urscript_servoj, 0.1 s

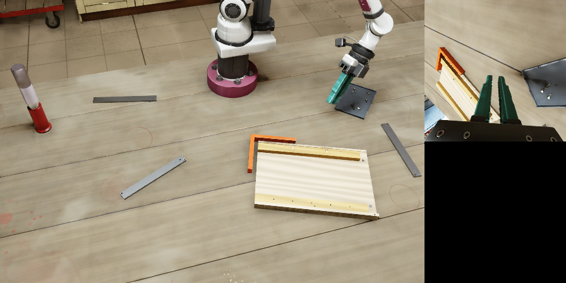R joints -62 43 103 -46 68 52, 235 245 824, 19 -48 -86, -15 85 -50, 11. Camera 1045 -352 1668, -65 18 -74, 26 97 0
servoj([-1.0871, 0.7496, 1.8050, -0.8035, 1.1896, 0.9033])
rq_move(220)

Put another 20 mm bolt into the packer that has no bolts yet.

servoj([-1.1372, 0.7309, 1.7877, -0.6774, 1.1024, 1.2396])
